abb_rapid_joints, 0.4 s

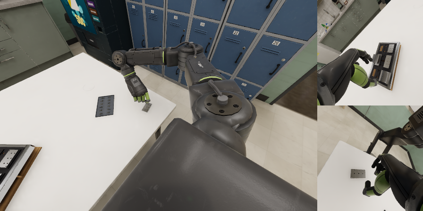R joints 72 56 -82 85 107 -110 -134, 386 -338 75, 0 0 -100, -97 24 0, 28, tips 16 17 106, 16 77 107, 6 44 74, -10 40 66, -21 39 60. L joints 97 75 -80 111 81 -71 28, 480 330 263, 0 0 -100, -98 17 0, 58, tips 15 -10 124, 24 -83 125, 7 -83 125, -10 -41 66, -21 -39 59. Torso joints 370. Base. Head -53 53. Camera 67 -59 571, 36 -48 -80, -80 -60 0
T_ROB_R: MoveAbsJ [72.3,56.2,-81.8,85.3,106.7,-109.6,-134.2], vmax, fine, tool0;
T_ROB_R: g_MoveTo 28.0;
T_ROB_R: Set_thumb [16.4,17.2,106.5];
T_ROB_R: Set_index [16.3,76.8,107.0];
T_ROB_R: Set_middle [6.2,43.6,74.3];
T_ROB_R: Set_ring [-10.0,39.9,66.2];
T_ROB_R: Set_little [-21.3,39.2,59.7];
T_ROB_L: MoveAbsJ [96.7,74.7,-80.3,111.1,80.7,-71.5,28.2], vmax, fine, tool0;
T_ROB_L: g_MoveTo 57.8;
T_ROB_L: Set_thumb [15.3,-10.1,124.4];
T_ROB_L: Set_index [23.9,-83.0,125.5];
T_ROB_L: Set_middle [6.6,-82.8,125.1];
T_ROB_L: Set_ring [-10.4,-40.7,65.8];
T_ROB_L: Set_little [-21.2,-39.3,59.5];
Set_torso [370.5];
Set_base [0.0,0.0,0.0];
Set_head [-53.0,53.0];

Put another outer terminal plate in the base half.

T_ROB_R: MoveAbsJ [73.7,53.8,-92.0,90.2,97.3,-108.1,-152.0], vmax, fine, tool0;
T_ROB_R: Set_thumb [16.2,17.3,106.3];
T_ROB_R: Set_index [16.3,76.3,107.1];
T_ROB_R: Set_middle [6.2,43.6,74.4];
T_ROB_R: Set_ring [-10.0,39.9,66.3];
T_ROB_R: Set_little [-21.2,39.2,59.8];
T_ROB_L: MoveAbsJ [96.6,74.7,-80.3,111.2,80.7,-71.4,28.2], vmax, fine, tool0;
T_ROB_L: g_MoveTo 57.5;
T_ROB_L: Set_thumb [15.4,-9.9,124.4];
T_ROB_L: Set_index [23.2,-82.8,125.5];
T_ROB_L: Set_middle [6.6,-82.6,125.0];
T_ROB_L: Set_ring [-10.4,-40.8,65.6];
T_ROB_L: Set_little [-21.2,-39.2,59.6];
